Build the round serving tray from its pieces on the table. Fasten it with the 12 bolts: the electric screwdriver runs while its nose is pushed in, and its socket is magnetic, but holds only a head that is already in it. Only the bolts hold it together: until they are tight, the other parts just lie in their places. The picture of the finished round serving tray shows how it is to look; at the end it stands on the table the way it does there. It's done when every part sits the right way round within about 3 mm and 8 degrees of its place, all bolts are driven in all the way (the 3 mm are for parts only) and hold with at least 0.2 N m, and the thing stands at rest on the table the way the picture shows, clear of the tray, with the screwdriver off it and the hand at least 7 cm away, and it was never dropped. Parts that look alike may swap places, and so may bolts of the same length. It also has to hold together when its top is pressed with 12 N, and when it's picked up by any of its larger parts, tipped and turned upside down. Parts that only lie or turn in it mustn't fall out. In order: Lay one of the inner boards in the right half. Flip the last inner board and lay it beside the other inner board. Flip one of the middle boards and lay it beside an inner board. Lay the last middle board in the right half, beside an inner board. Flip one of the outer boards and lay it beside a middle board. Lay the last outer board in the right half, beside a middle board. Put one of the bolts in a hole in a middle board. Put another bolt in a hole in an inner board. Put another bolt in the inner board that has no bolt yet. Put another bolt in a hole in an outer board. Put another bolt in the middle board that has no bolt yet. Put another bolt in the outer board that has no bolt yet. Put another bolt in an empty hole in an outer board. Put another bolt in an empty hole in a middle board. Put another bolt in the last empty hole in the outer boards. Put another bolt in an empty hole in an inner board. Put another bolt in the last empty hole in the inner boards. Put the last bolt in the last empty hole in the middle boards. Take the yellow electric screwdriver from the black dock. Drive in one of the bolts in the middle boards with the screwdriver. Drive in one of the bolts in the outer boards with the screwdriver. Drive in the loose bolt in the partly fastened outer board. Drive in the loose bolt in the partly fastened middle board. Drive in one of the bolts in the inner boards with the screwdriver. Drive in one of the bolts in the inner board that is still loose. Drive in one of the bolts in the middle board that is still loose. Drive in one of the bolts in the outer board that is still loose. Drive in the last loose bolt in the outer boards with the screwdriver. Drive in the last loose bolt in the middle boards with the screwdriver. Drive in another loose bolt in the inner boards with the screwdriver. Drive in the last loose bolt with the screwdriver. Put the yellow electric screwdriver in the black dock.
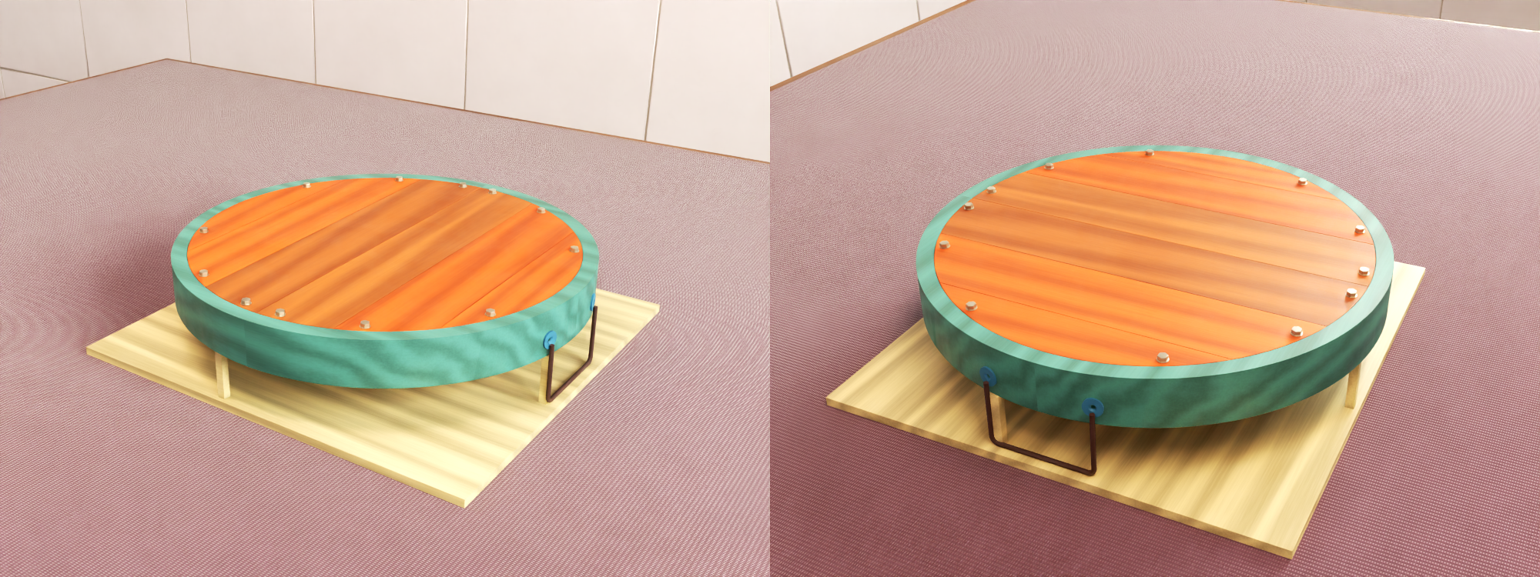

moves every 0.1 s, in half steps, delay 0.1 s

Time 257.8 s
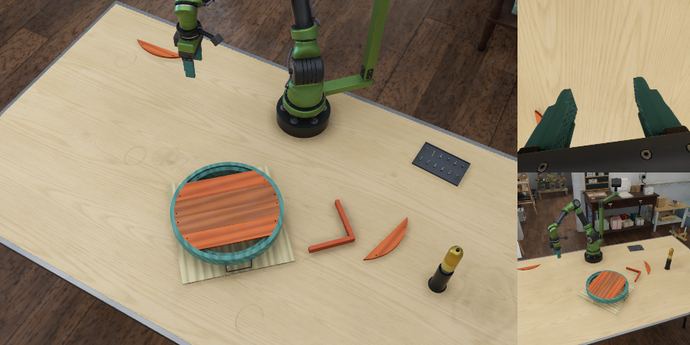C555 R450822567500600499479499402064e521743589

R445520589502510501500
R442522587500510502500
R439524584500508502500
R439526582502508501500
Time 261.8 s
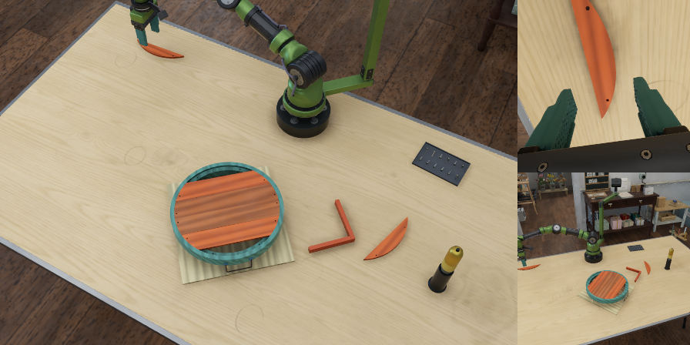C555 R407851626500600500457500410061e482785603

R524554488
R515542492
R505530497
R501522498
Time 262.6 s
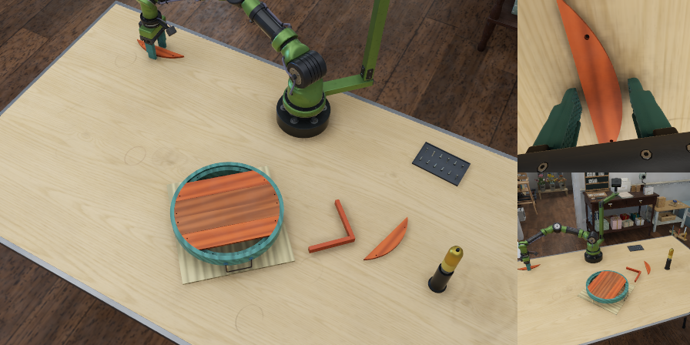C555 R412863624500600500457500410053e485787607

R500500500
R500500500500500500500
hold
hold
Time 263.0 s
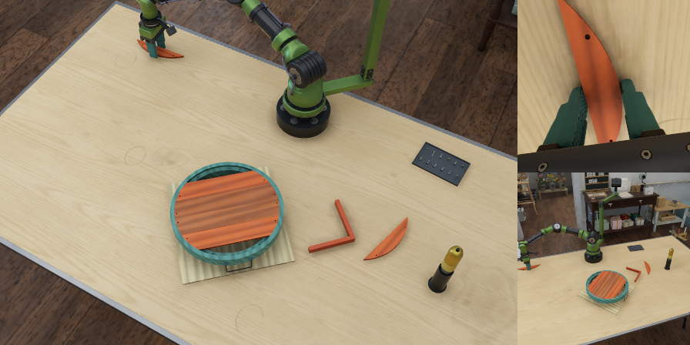C555 R411863624500600500458500409036e485787607

hold
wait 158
R500490500
R500478500
R508460490
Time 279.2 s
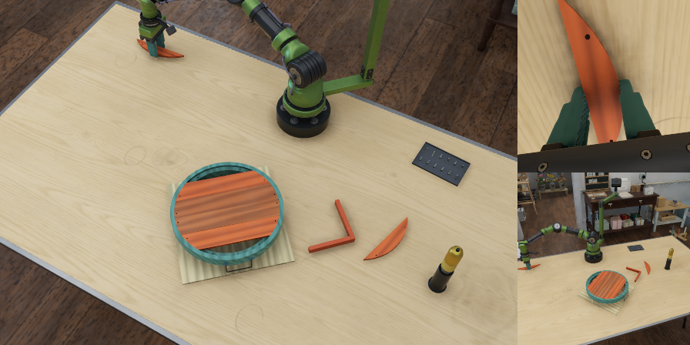C555 R411862623500600500458500409035e485787607

R521446475500498500500
R533438455500496500500
R542434441498494500500
R546434434498494499500
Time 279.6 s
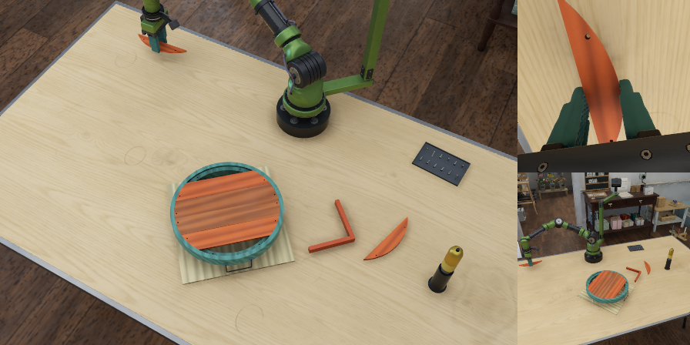C555 R416851617499600500459500409035e490777606

R547434429500494498500
R546436426500494498500
R548438425500492498500
R548442423500492498500
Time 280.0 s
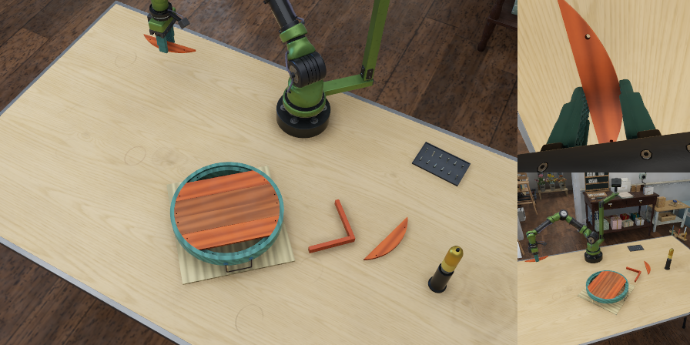C555 R428835600499600500465500406035e503759602

R549444421500494498500
R551446418498494500500e547454471
R552448416498492500500
R554454415500492498500
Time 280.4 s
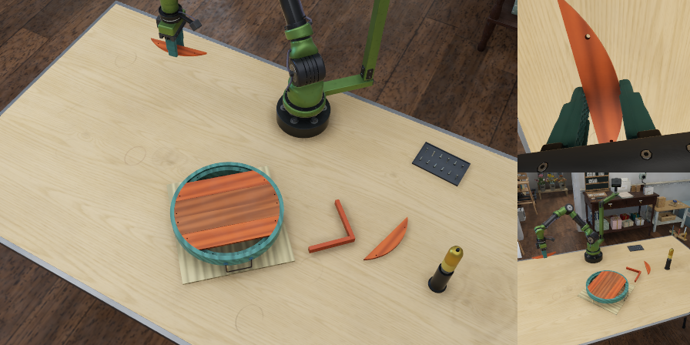C555 R437825585499600500469500405035e511751597

R552460414500492498500
R552466414498492499500
R553468412498492499500e539472464
R553474410500492500500
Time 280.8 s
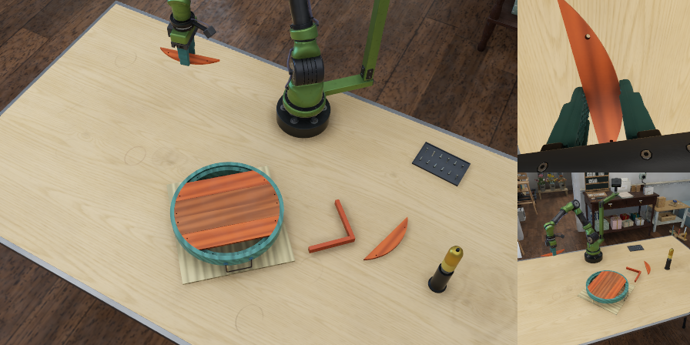C555 R448817567499600500474500403035e521742588

R552480406500492500500
R552486406500490498500e521490483
R554492407498490499500
R556498407498492499500
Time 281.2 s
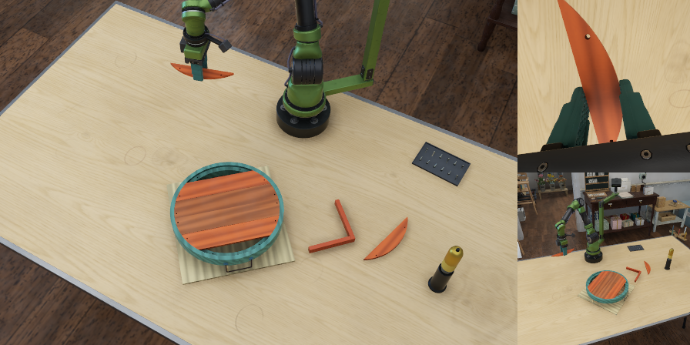C555 R460813548499600501481500402035e527738581

R557504409500492500500
R552508408500490500500
R550514408498490500500e487494478
R550522408498492499500
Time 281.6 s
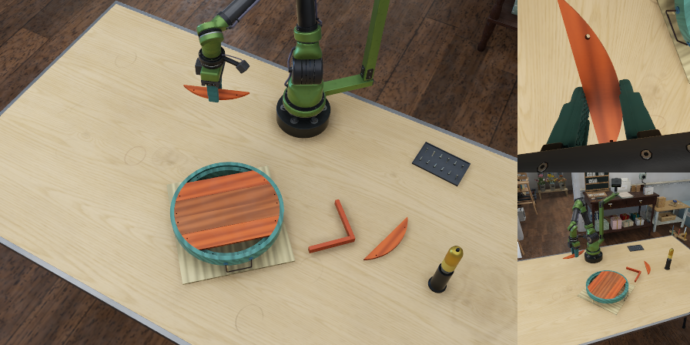C555 R471814528499600501487501401035e528737578

R548530409498492499500
R547536409498490500500
R547540409498490500500
R547544411498492500500
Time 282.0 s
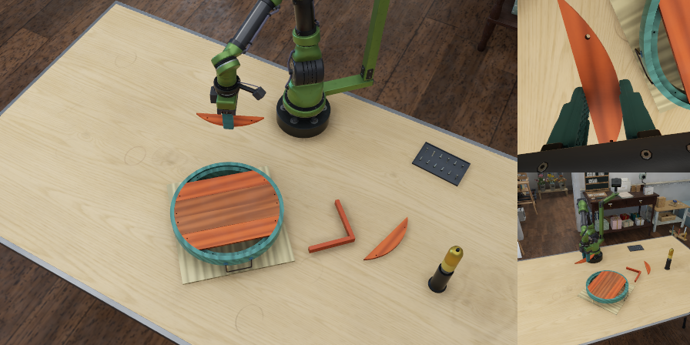C555 R483822506500600500495500400035e527733563

R545548411498492500500
R542552416498492500500
R539554419498492500500
R531552431498494500500
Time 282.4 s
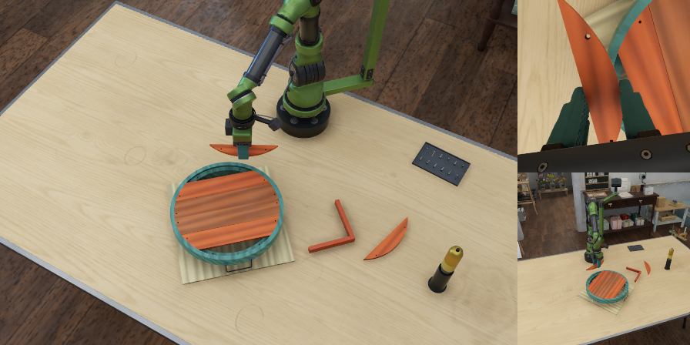C555 R493833489499600501500501400035e534733539

R525544447498496500500
R515536468
R507530484498498499500
R503524493
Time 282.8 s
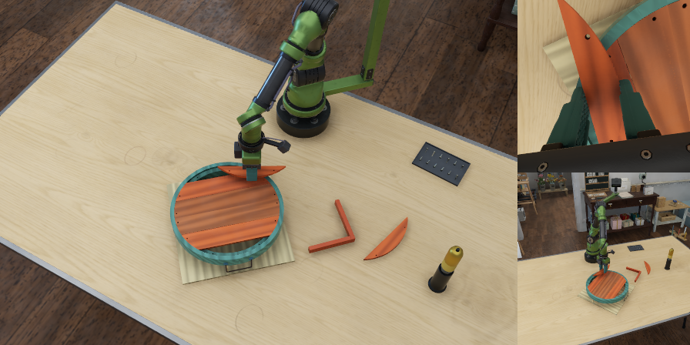C555 R497841481499600500502500400035e537735528

R501520498
R500514500
hold
hold
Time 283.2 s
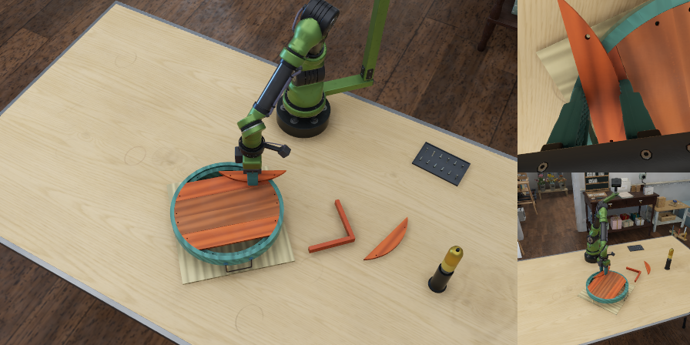C555 R497845481500600500503500400035e537737524

R500500498
hold
R500500500
hold
R500500500500500502515
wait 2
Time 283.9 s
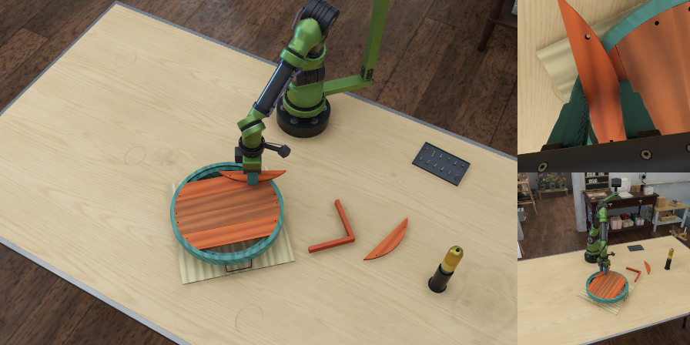C555 R497845481500600500503500400035e538737524

hold
hold
hold
hold
R500490500
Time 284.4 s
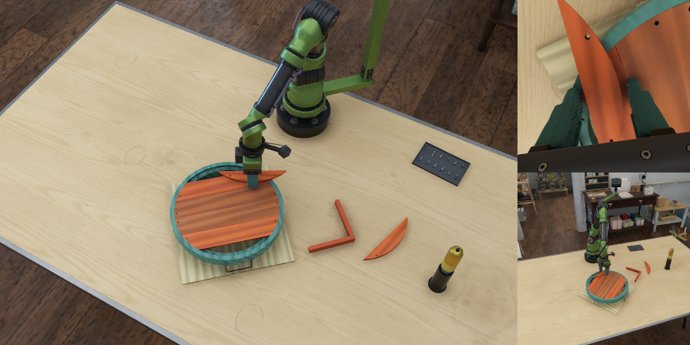C555 R497845481499600500503500400050e538737524

R502478500500498500476
R508470500502490508500
R513472503505480519500
R517482504505468532500
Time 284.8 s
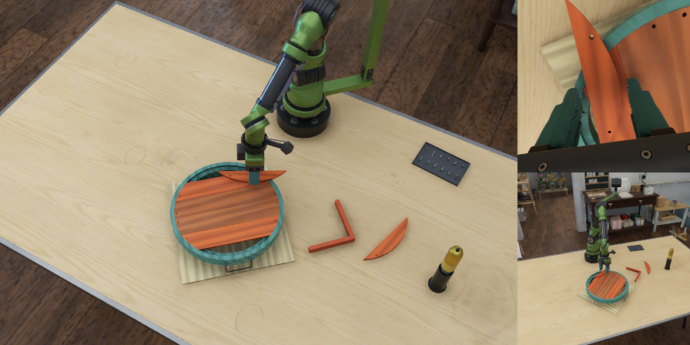C555 R499839481493600501510502401050e538735531

R521490503508460541500
R518494490508456543500
R513494474510458543500
R509494467514460544500e559514470
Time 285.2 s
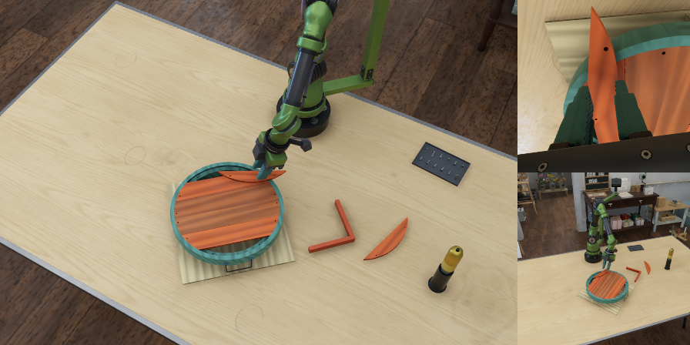C555 R502838480466594500534512407026e540734536

R508494463518462543500
R514494472525464544500
R523492482529466547500
R530492489534466548500
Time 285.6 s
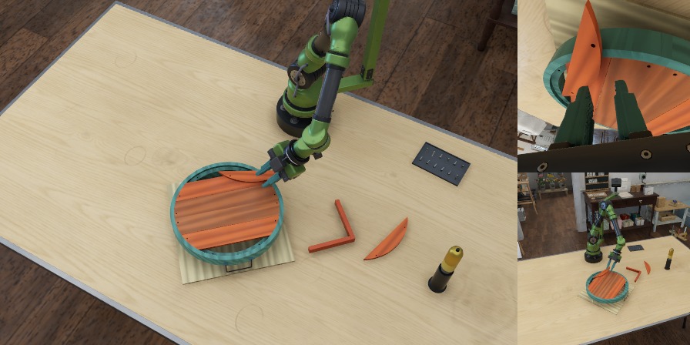C555 R505837474438578500550539423026e554738529

R531492493536466547500
R532490505536468547500
R533488519533472546500
R532490540532478540500
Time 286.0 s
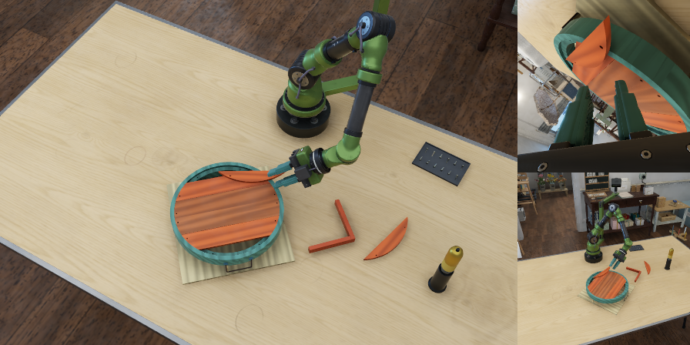C555 R512835474415552498546573449026e572747525

R532492556529484534500
R532496550533488537500e543532508
R534500529539490544500e548550485
R534508515543492545500e552566469
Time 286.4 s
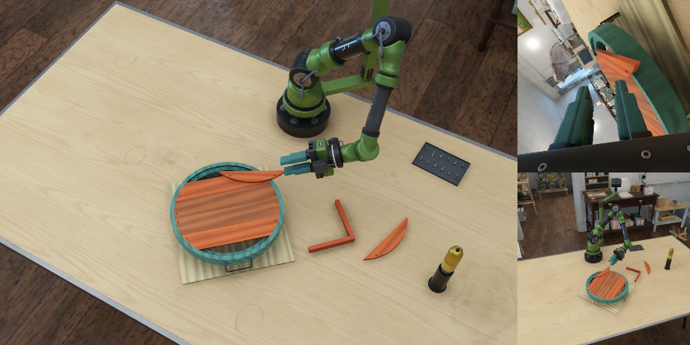C555 R519833484403522497522595478026e587756528

R530518507541494542500
R519536504527498529500
R506552501514500515500
R485546499
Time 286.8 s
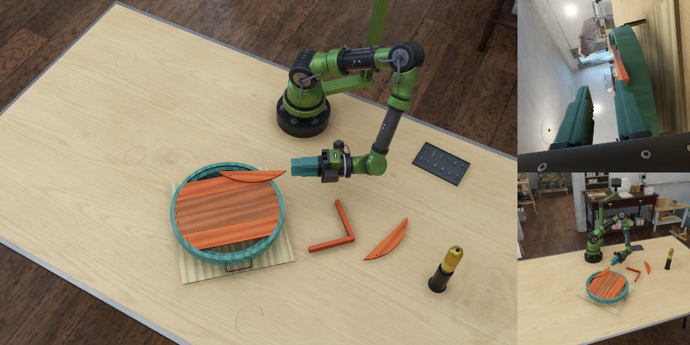C555 R524839485400501497501600498026e595769524

R469528499
R457512500
R450504497
R456500498
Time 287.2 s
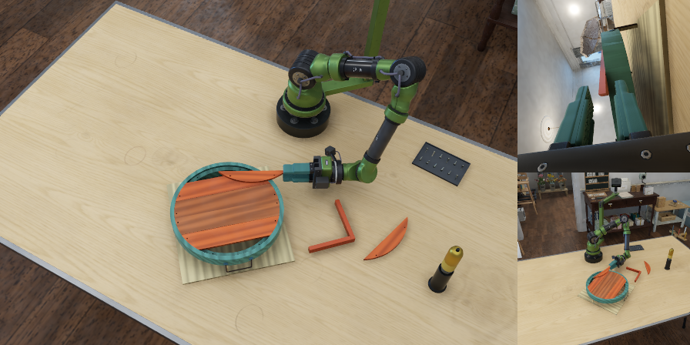C555 R517844485400500497500600499026e597776518

R467500499500500500474
R482500500
hold
hold
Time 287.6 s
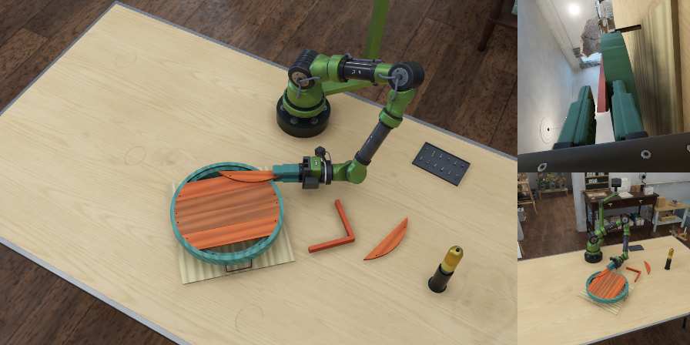C555 R511844484400500497500600499008e596777515

R500500500
hold
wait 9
R500492500501500498500
R500482500508500498500
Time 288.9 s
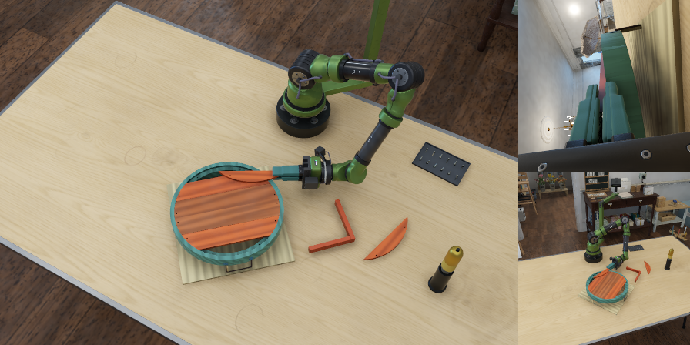C555 R511843484400500497500600500007e595777515

R502474500529500501500
R502474500552500502500
R500474500573500504500
R498474500585500503500
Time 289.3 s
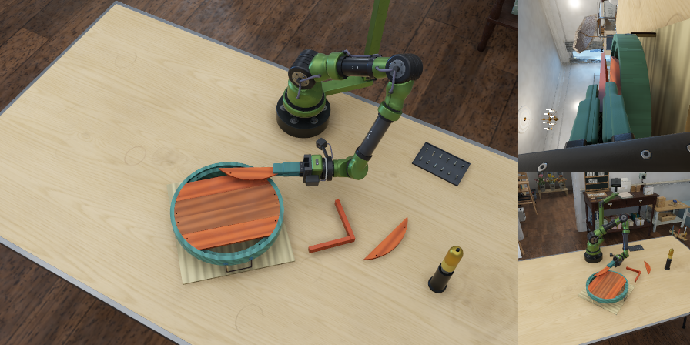C555 R511838484400500496499594534007e593770517

R500478500591500503500
R502482500593500503500
R502486500593500503500
R500488500593500503500
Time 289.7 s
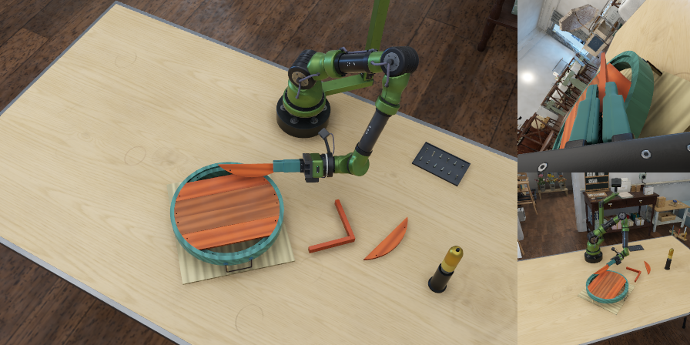C555 R511834484400501497498552585007e589765517

R498494500593500503500
R500498500593500503500
R500500500593500503500
R500502500593500503500
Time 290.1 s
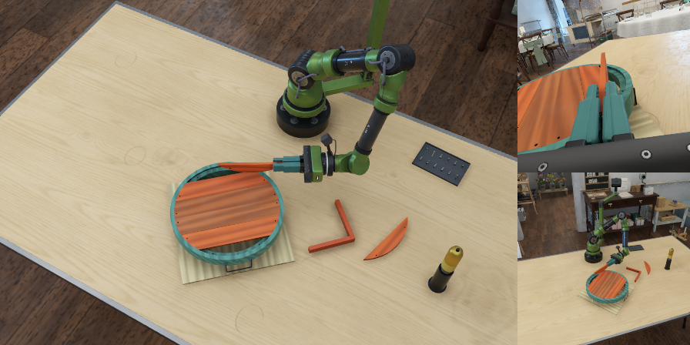C555 R511833484400500497497495600007e587764516

R500508500593500503500
R500512498593500503500
R498514500593500503500
R500518500593500501500
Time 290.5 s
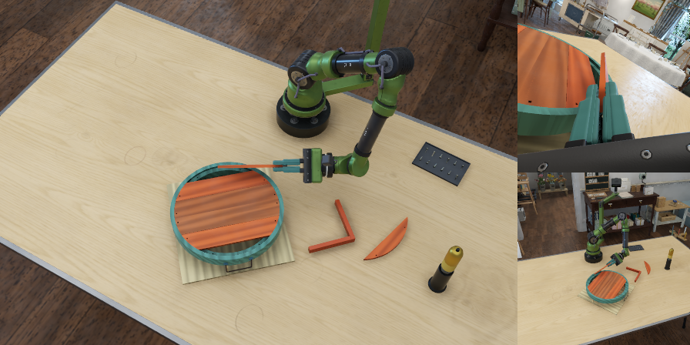C555 R511835484400500497498427568007e586765513

R500522500593500501500
R500524500589500502500
R500524500572500502500
R500522500549500501500
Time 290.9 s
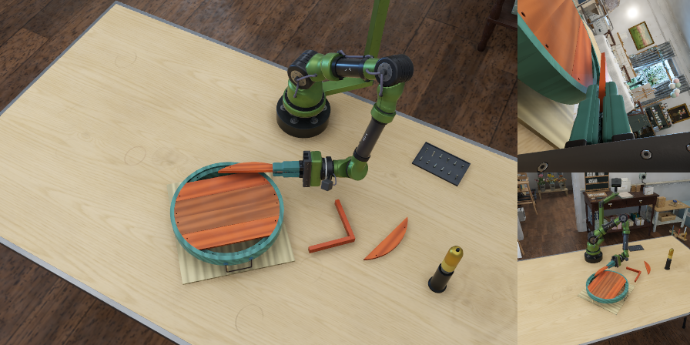C555 R511840484400500497500402518007e585767510

R500520500527500500500
R500518502510500500500
R499512502
hold
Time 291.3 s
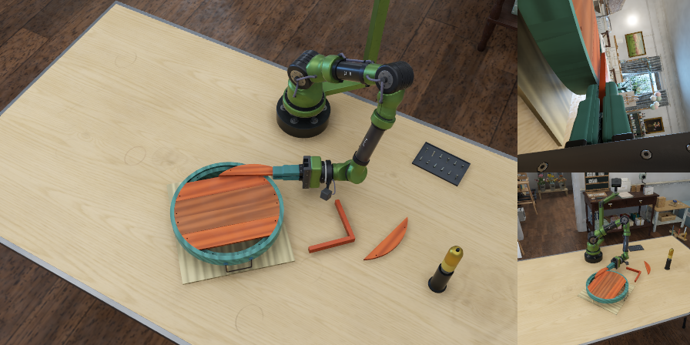C555 R511844484400500497500400500007e586771508

hold
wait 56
R500502498500500500517
hold
hold
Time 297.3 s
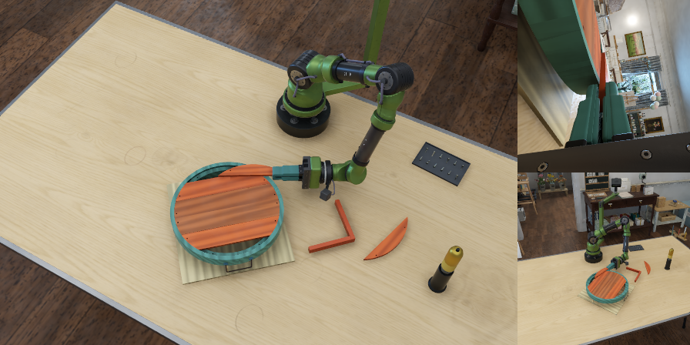C555 R511844484400500497500400501007e586771507

R500500500
R502500501
R513500501
R525500500
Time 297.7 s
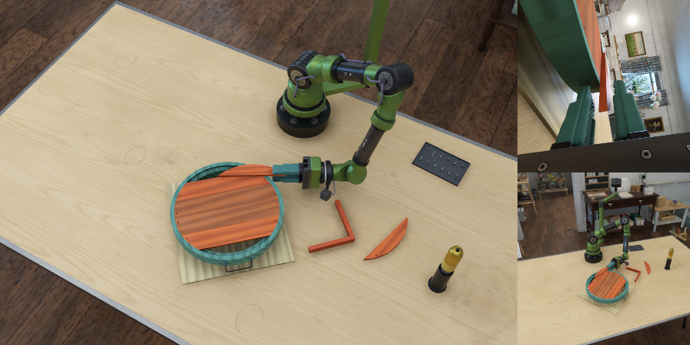C555 R511844484400500497500400501024e586771507

R543496500
R558488503498500499540
R548472505489502496500
R528454504480502494500
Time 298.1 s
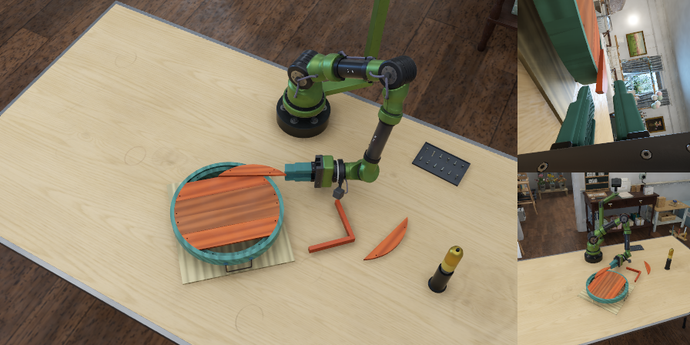C555 R521842484400501497499400502024e588770511

R505434503469502491500
R490418502458504485500
R484428500446508482500
R482450500440510481500
